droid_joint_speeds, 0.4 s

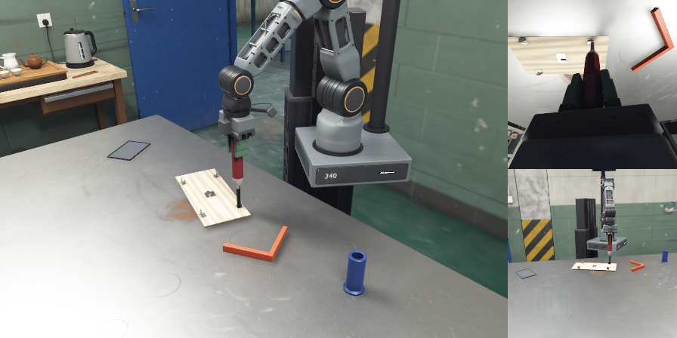R joints 64 9 124 0 47 -2, 215 -323 958, 0 -1 -100, 88 48 -1, 28. Torso joints 480. Base. Camera 1313 -375 1477, -88 8 -47, 9 100 -2

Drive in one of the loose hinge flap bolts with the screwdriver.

[0.09, 0.14, -0.20, 0.10, 0.20, -0.16, 1.00, 0.001, 0.000, 0.000, 0.000]
